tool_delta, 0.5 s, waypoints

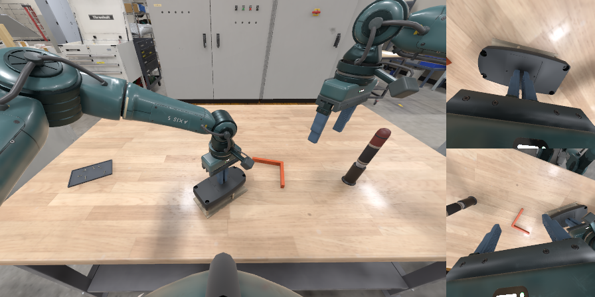R 251 217 334, -1 100 0, -87 0 -49, 87. L -3 413 355, 0 100 6, -79 4 -61, 7. Base. Head 0 39. Camera 1265, 0 63 78, 100 0 0

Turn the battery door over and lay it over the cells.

R500500500 L501505502500501500493 B500500500
